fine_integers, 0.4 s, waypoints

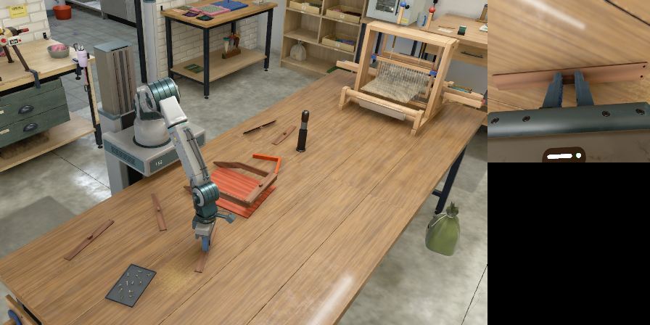R 591 -227 778, 1 0 -100, 49 -87 1, 17. Base. Camera 1355 -1029 1863, -51 66 -55, 77 63 4
59149,-22732,77845,30331,7933,132,1666,0,0,0

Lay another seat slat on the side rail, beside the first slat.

59127,-22699,79162,30319,7931,134,0,1,0,-2
